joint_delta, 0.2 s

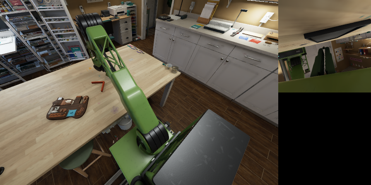R joints 5 56 99 -32 88 -14, 699 -189 36, -80 -47 -39, 50 -86 0, 6. Torso joints 555. Base. Camera -3 145 710, 48 -41 -78, -65 -76 0

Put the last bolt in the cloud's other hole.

R474467524502454488494 B500500500
